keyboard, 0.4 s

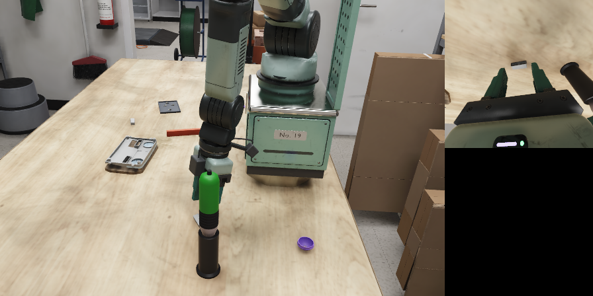R -27 508 685, -15 98 -9, 49 -1 -87, 52. Camera 563, 1 47 88, 100 -3 0

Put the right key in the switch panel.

> a2 f31
